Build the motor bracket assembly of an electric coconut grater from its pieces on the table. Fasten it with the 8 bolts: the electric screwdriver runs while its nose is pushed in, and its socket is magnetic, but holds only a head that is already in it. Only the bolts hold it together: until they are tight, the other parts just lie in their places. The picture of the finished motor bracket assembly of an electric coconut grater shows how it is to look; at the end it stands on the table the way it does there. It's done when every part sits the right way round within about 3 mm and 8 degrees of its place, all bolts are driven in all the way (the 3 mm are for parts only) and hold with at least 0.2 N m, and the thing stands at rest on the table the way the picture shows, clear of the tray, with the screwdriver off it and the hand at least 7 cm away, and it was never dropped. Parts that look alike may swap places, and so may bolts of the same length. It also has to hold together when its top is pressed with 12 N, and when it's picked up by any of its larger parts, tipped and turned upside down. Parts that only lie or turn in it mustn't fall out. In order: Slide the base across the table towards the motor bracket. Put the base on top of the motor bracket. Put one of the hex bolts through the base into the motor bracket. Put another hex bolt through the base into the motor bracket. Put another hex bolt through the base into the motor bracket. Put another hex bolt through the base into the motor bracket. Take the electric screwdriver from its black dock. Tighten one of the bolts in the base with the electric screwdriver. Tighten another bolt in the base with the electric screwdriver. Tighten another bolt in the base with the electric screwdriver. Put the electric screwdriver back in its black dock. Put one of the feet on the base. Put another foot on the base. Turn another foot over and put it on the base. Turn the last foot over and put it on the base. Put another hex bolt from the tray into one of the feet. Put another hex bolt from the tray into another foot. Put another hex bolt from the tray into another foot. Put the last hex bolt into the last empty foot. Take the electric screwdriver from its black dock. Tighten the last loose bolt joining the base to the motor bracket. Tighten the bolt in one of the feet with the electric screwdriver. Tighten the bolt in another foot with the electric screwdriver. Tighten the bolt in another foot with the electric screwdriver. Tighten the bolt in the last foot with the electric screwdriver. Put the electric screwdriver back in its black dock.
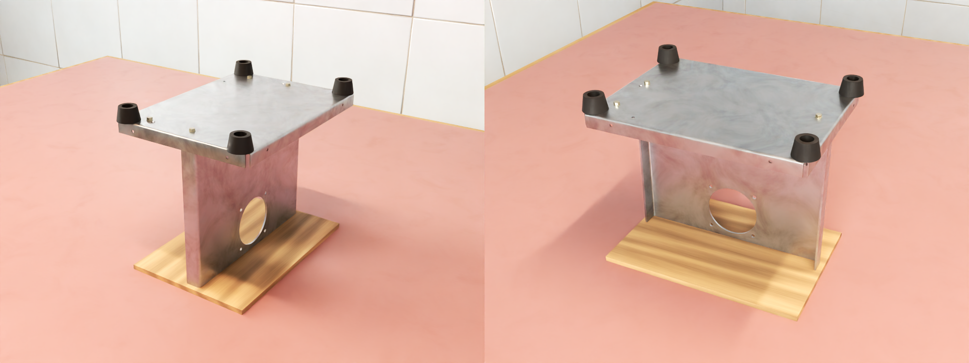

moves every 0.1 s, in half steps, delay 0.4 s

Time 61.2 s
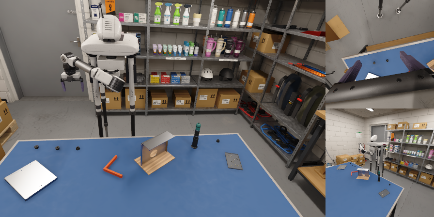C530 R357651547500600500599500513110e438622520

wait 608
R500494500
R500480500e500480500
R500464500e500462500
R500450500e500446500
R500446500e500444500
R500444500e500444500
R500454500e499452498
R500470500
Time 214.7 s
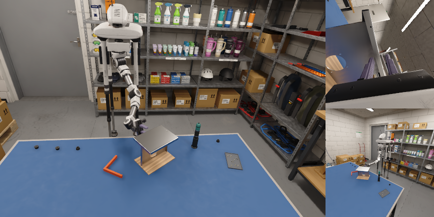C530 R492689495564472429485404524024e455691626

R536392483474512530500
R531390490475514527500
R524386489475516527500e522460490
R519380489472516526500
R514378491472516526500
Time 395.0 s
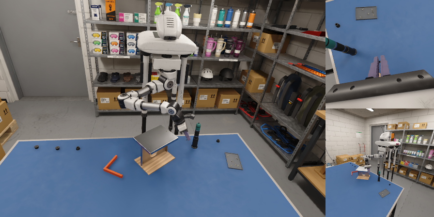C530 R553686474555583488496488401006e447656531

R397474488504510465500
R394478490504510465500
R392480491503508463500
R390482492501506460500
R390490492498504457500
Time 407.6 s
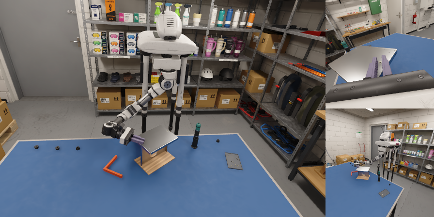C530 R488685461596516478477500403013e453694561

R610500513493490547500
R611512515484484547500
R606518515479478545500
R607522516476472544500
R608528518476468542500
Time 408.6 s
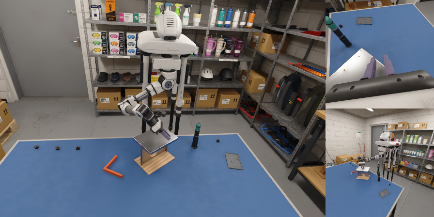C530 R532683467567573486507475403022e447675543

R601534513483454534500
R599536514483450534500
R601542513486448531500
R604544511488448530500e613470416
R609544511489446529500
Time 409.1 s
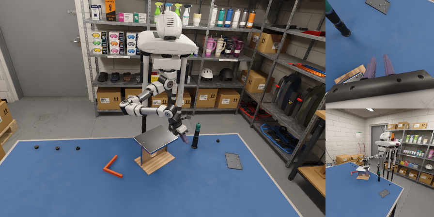C530 R559692470544589492549468419022e460662519

R608544514491444528500
R604542515495442527500
R601544517496440524500
R600548515497438521500
R602550515499436518500
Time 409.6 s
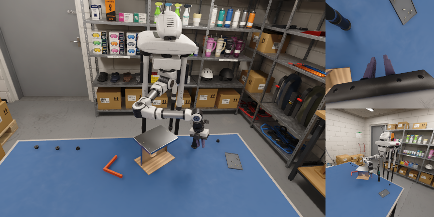C530 R585703473521598496587479455022e488654498

R605550513500434515500e634508499
R605550513500430509500
R603554514500426504500
R594554512498428501500
R579550508499434498500
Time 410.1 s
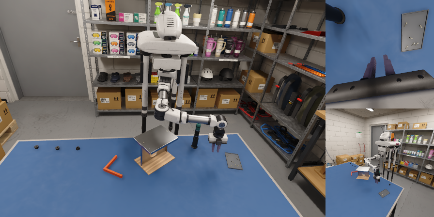C530 R610715477503600501600497507022e523651492

R555544505499444498500
R536536501499454498500
R522528499499466498500
R512518497499478498500
R506510499500488500500
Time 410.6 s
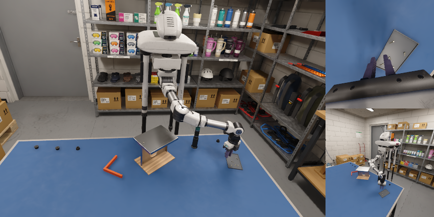C530 R634727480498600501578501562022e548655497

hold
hold
hold
hold
hold
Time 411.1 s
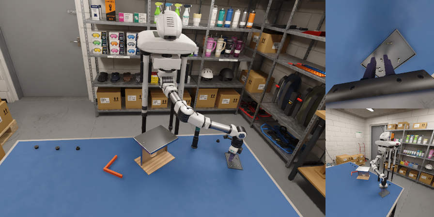C530 R638733480499600500562501578022e552657499

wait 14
R500500500500500500491
R500502500
R502506499500498500500
R502508499502496499500
R502510499
R502510499
R501510502
R501510502
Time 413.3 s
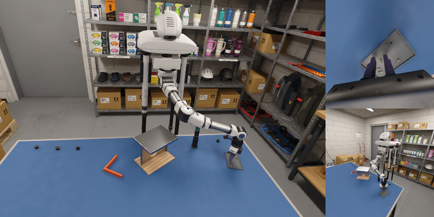C530 R638733480499600500562501579013e552657499

R500510500
R500510500
R500508500
R500500500
hold
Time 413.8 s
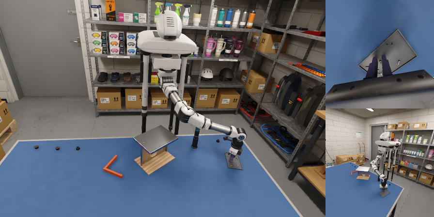C530 R638736480499600501561500579013e552658500

hold
hold
hold
hold
hold
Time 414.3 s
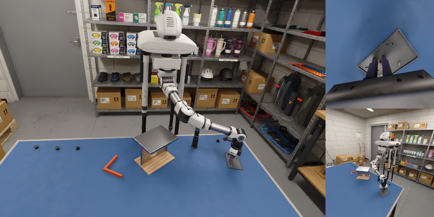C530 R638736480499600501561500579013e552658500

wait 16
R500502500
hold
R500504500499500498487
hold
hold
R500502500
hold
hold
hold
hold
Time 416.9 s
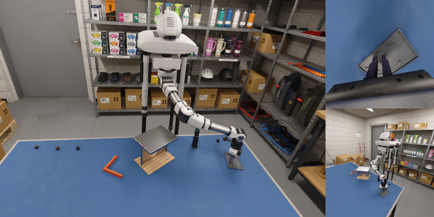C530 R638736480500600500561500579006e552659500

hold
hold
hold
Re506482499
hold
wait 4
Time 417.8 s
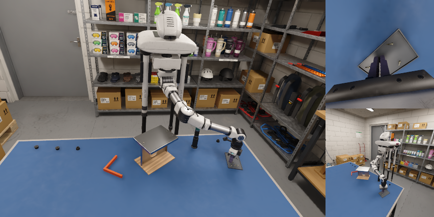C530 R638736480500600500561500579006e553656500

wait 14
R500498500
R500486500
R497468499500504500500
R489452501499512494500
R478444501500524487500
R461438501503536479500
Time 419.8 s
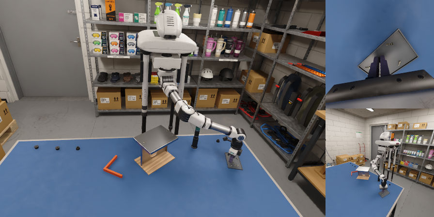C530 R638736480500600501561500579006e552656499

R442434498506546475500
R426432493509552472500
R415436489511552471500
R407440486512552470500
R402446488515550471500e346520521
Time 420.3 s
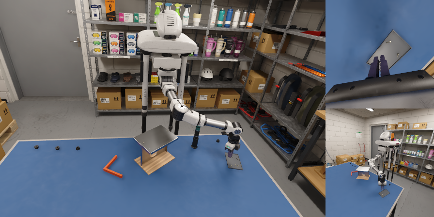C530 R631722480513599500577490563006e535651493

R397450488518548472500
R396454485518546472500
R394460485520544473500
R395462487522544472500
R395464487525542473500e385546580
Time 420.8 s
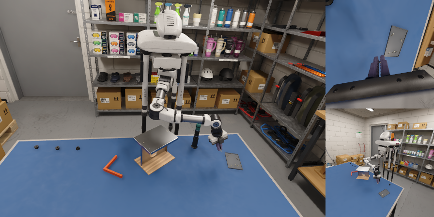C530 R608707477537593499591464522006e497653496

R393462484527540472500
R393462479527538472500
R393460479529536471500
R394464481531534472500
R395464483534534473500
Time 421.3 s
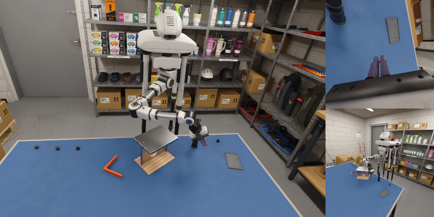C530 R581697474558581498579443480006e466663514

R396468480534532473500
R395468478536530472500
R391474480537530472500
R387476480539528471500
R384480479539526471500
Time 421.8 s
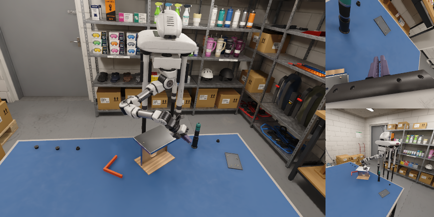C530 R554687469575566497552437443006e450671535

R384480474541524470500
R385482476546524470500
R389484479549522468500
R399492481549518468500
R415500482547516469500
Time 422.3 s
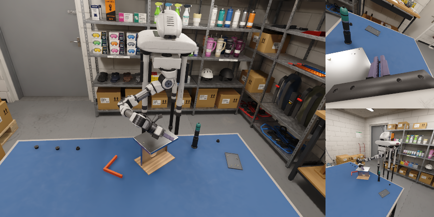C530 R526681463589545496520452414006e446676549

R438508485540512473500
R459512488532508479500
R478512495522504485500
R490510498515502493500
R498506501505502497500
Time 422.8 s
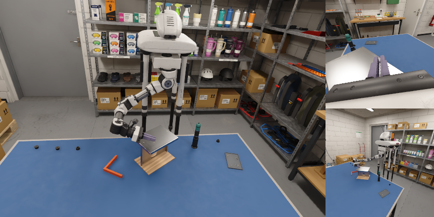C530 R502680459597522495497488401006e446678552

hold
R500500500
hold
hold
hold
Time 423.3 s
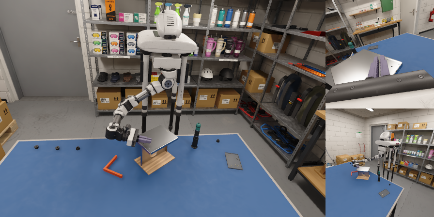C530 R499682458599515494494500400006e446680552

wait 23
R500500496
R499502487
R496504478
R496508469
R496508469
R499510474
R498508486
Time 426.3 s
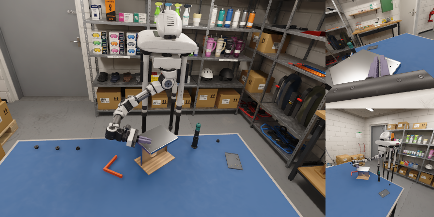C530 R499682456599515495495499400006e447679549

hold
hold
hold
hold
hold
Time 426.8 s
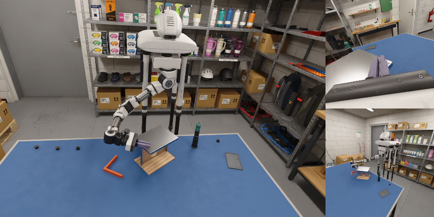C530 R498684451599515494494499400006e449678544

hold
R502500499
R502502499
R503504501
hold
R500502500
R499502498
R500504500
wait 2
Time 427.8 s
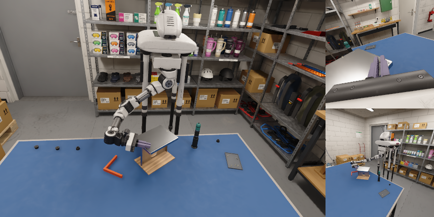C530 R499685451599515495495500400006e449678544

hold
hold
hold
hold
hold
hold
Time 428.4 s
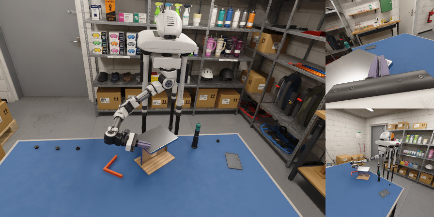C530 R499685451599515494494499400006e449678544

hold
hold
hold
hold
hold
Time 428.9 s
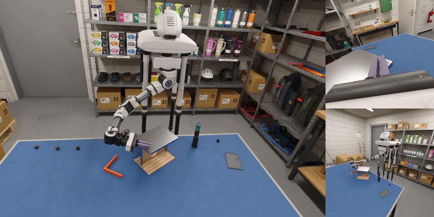C530 R499685451599515494494499400006e449678544

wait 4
Re536546492
hold
R502504499
hold
hold
R499502498
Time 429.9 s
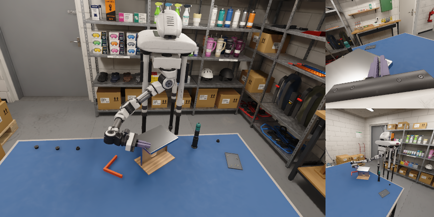C530 R499685451599515494494500400006e454684544

hold
R499502498
R499502498
R498504496
hold
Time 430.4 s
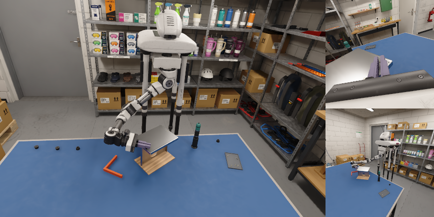C530 R499685451599515495495500400006e454684543

R498504496
hold
hold
R498502496
hold
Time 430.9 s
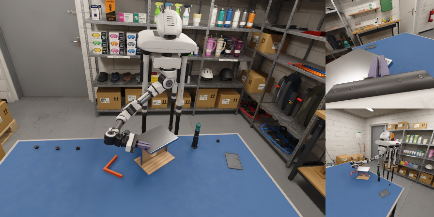C530 R499686451599515495495500400006e454684543

hold
hold
hold
Re514518496
hold
hold
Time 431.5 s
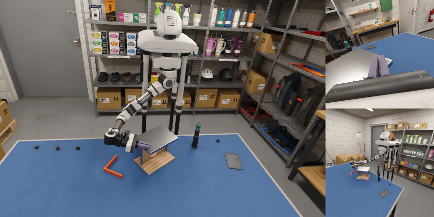C530 R499686451599515495495500400006e454684543

hold
R498502496500502500514
R498502496500502500507
hold
hold
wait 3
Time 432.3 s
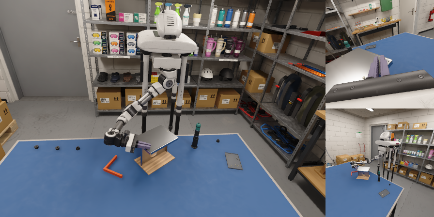C530 R499686451599515495495500400006e456686543

hold
hold
hold
hold
hold
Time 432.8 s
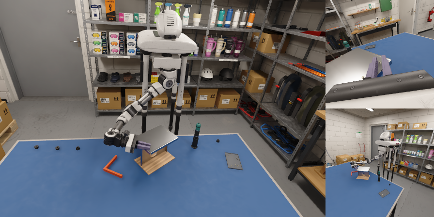C530 R498686450599515494494500400013e456686543

hold
hold
hold
hold
hold
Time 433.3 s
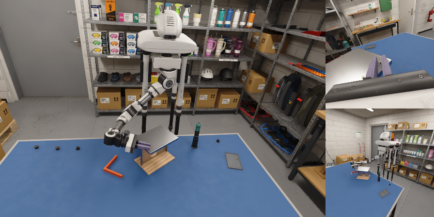C530 R498686450599515494494500400013e456686543

hold
hold
hold
hold
hold
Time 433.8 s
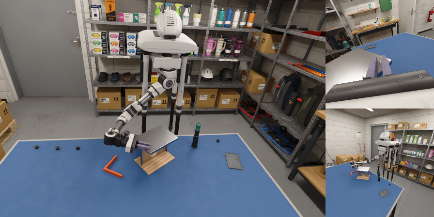C530 R498686450599515494494500400013e456686543

hold
hold
hold
hold
hold
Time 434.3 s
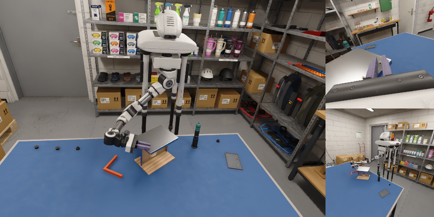C530 R498686450599515494494500400013e456686543

hold
hold
hold
hold
hold
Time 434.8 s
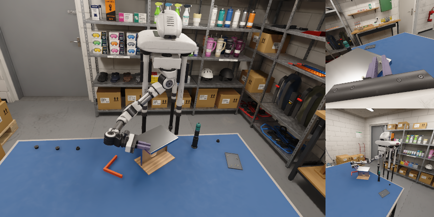C530 R498686450599515494494500400013e456686543

hold
hold
hold
hold
hold
